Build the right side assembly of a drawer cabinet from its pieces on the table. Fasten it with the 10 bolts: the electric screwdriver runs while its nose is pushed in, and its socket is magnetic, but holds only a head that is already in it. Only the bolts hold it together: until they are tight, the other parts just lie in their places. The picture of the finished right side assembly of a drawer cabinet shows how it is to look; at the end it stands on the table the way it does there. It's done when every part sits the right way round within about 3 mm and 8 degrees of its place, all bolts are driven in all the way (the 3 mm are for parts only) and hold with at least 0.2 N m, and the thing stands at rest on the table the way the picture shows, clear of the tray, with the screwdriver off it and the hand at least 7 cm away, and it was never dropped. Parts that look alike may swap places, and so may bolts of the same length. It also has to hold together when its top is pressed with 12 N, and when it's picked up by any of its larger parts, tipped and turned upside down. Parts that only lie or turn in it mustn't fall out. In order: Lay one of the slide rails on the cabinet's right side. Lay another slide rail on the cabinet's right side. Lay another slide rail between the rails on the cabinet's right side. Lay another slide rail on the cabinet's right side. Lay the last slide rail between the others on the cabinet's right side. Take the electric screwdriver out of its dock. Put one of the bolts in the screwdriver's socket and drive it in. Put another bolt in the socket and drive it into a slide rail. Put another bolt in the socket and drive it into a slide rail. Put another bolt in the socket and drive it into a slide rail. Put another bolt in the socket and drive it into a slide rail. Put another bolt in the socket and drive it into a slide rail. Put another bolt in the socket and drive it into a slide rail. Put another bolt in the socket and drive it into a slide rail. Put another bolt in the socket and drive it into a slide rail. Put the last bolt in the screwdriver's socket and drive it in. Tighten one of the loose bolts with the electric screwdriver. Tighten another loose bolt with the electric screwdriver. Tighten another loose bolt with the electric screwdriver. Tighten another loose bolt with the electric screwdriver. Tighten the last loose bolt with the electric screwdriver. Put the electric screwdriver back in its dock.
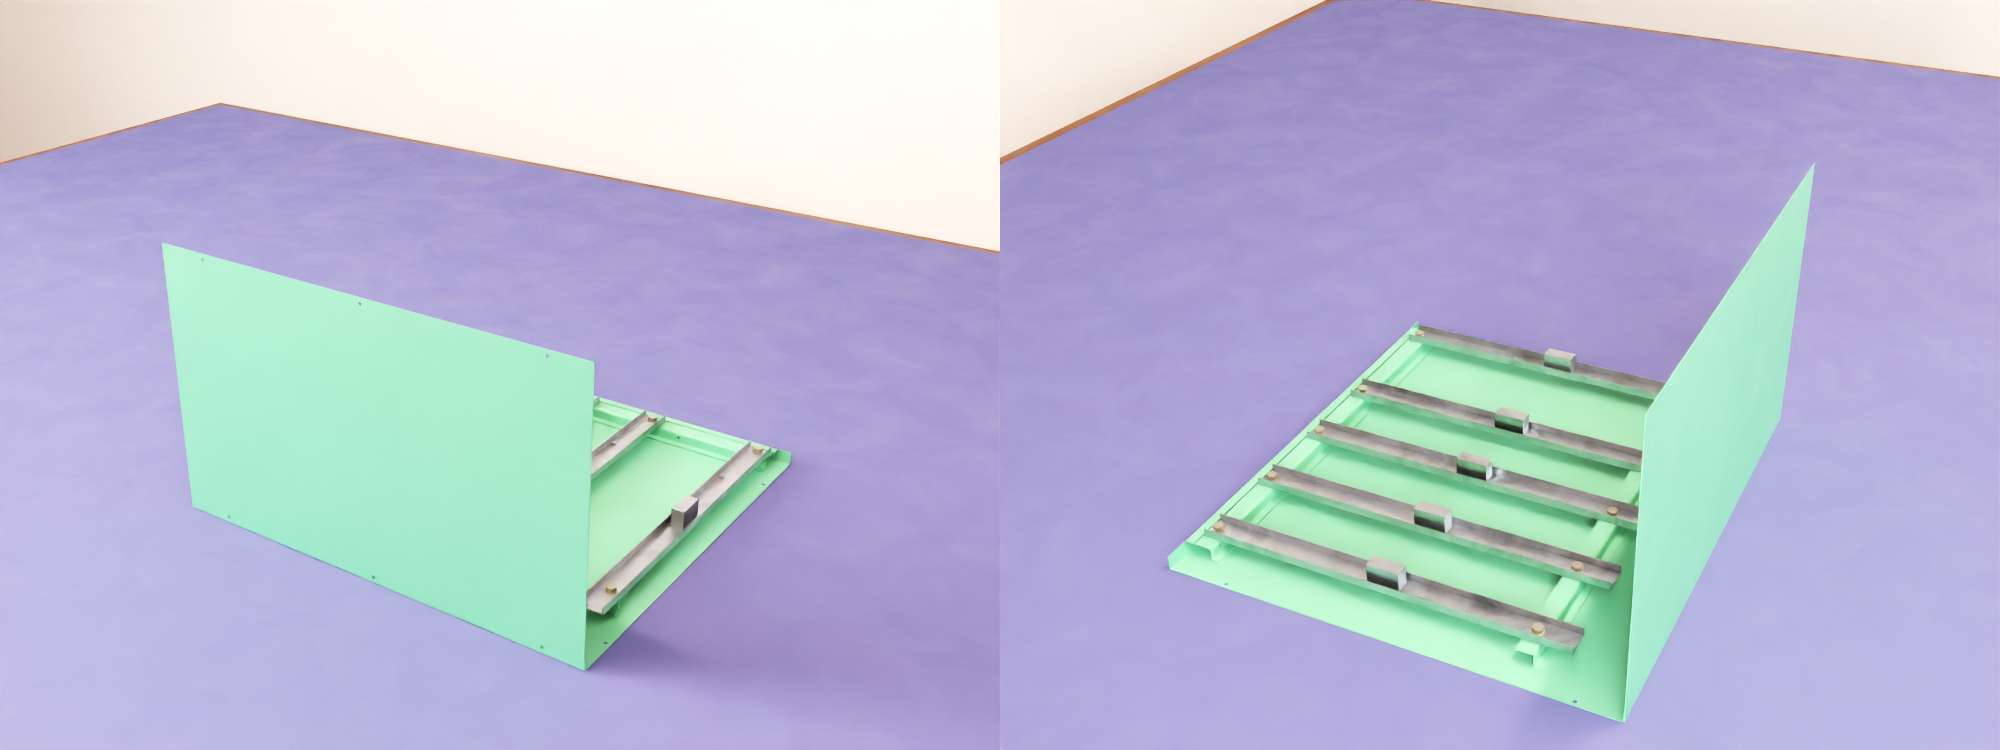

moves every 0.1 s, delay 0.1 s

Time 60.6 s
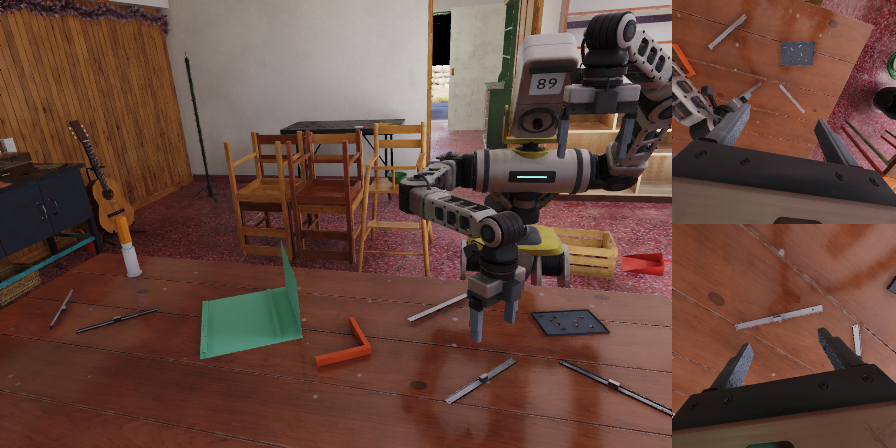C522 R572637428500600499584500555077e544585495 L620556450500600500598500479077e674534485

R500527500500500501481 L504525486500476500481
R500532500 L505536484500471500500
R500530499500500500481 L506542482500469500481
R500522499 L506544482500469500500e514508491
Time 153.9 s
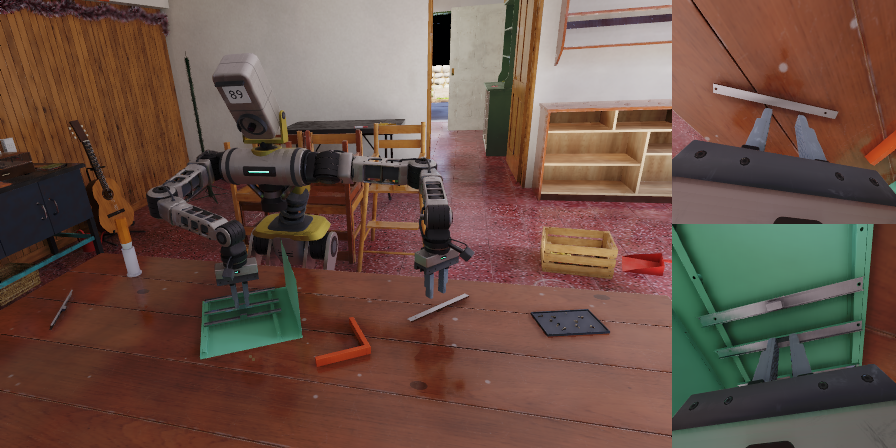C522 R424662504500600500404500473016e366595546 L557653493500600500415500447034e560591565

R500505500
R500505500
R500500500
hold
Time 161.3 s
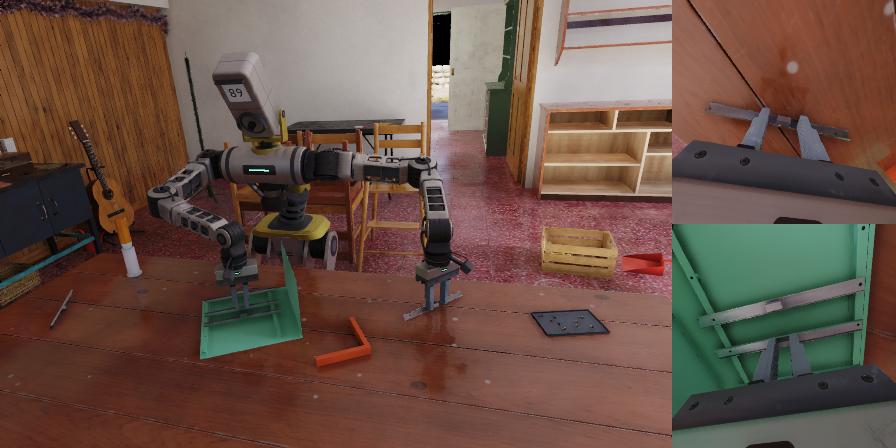C522 R424662504500600500404500473016e366595546 L558663496500600500415500447040e561590567

L496490505
L495488503
L492486499
L490484496
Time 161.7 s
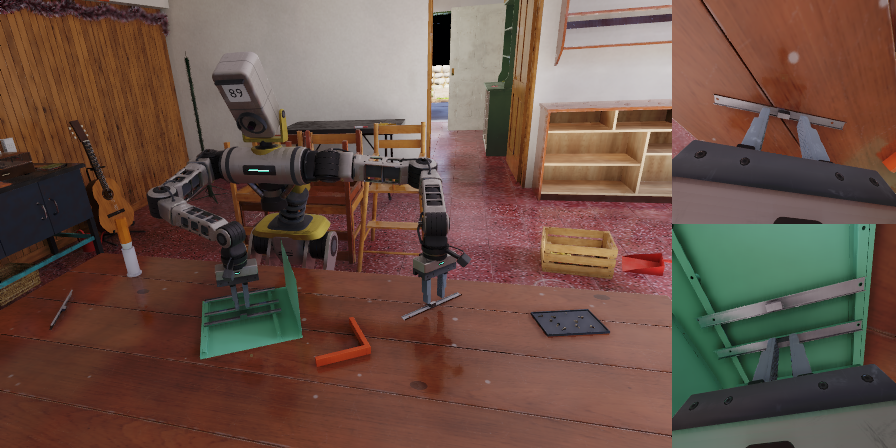C522 R424662504500600500404500473016e366595546 L556658498500600500415500447040e561591569

L491485495
L495491497
hold
hold
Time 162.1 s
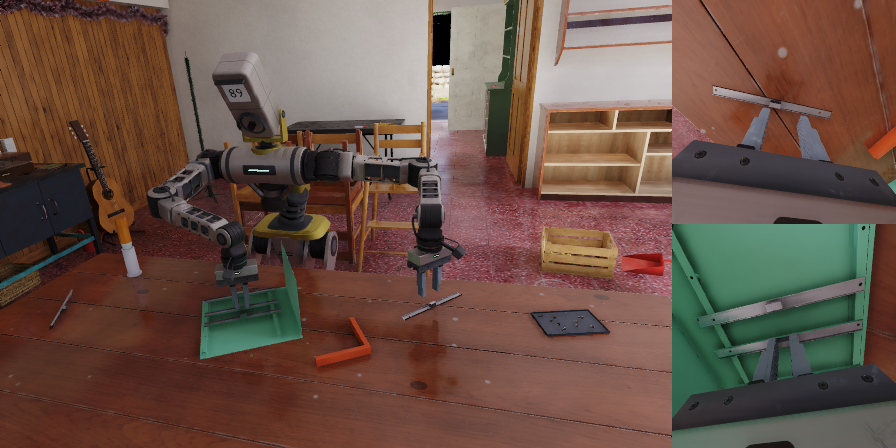C522 R424662504500600500404500473016e366595546 L553653497500600500415500447040e561591568

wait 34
L500500500500500500503
L502505501
L504511502500500500492
L505516504
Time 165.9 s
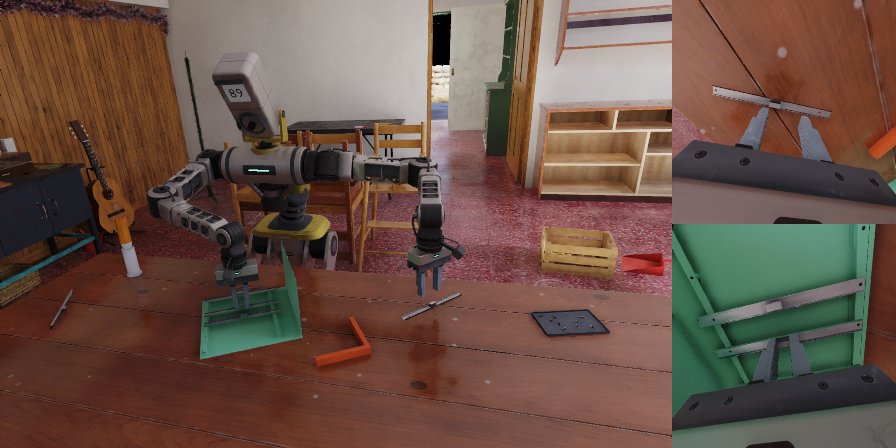C522 R424662504500600499404500473016e366595546 L554655497500600500415500447041e561591568

L505516504
L504514503
L504512502
L503510502
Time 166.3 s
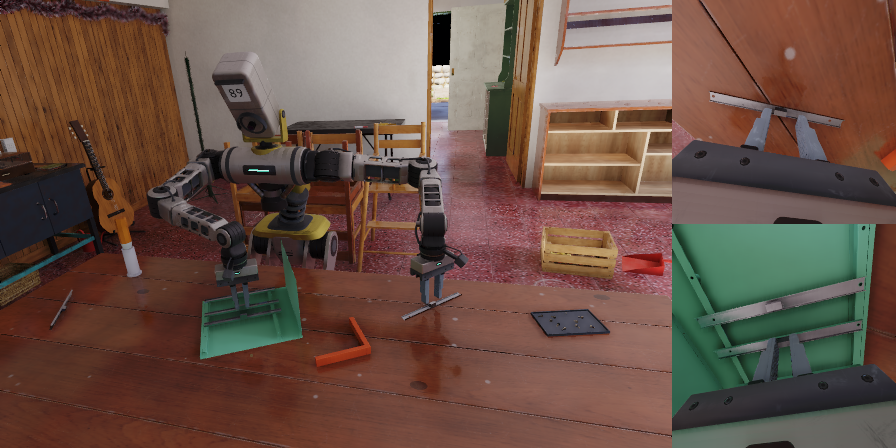C522 R424662504500600499404500473016e366595546 L556661498500600500415500447035e561591568

L501508501500499500503
L500505500e500496498
L500502500500500500496
L500501500
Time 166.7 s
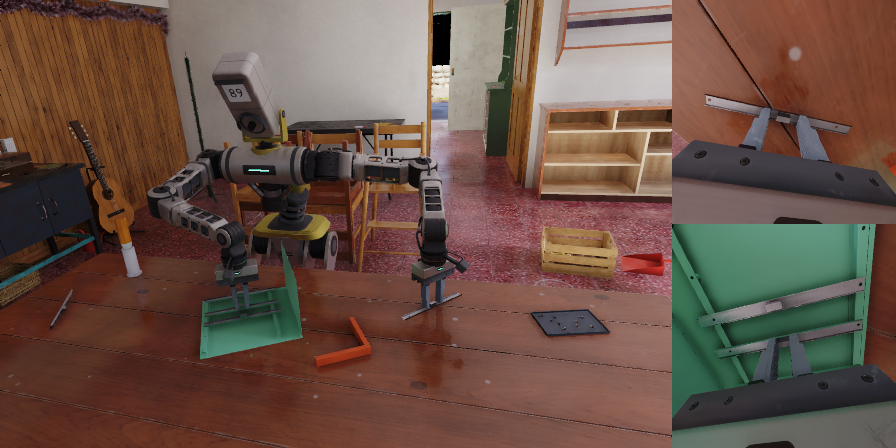C522 R424662504500600500404500473016e366595546 L556664499500600500415500447038e561590568

hold
hold
L500500500500500500466
hold
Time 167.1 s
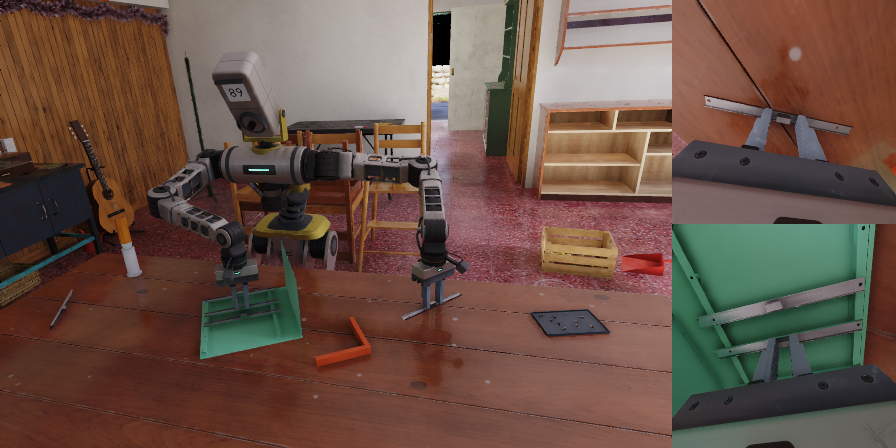C522 R424662504500600500404500473016e366595546 L556664499499600500415500447034e561590568

hold
hold
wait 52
R500500500500500500514 L500498500
R500500500500500500511 L500493500
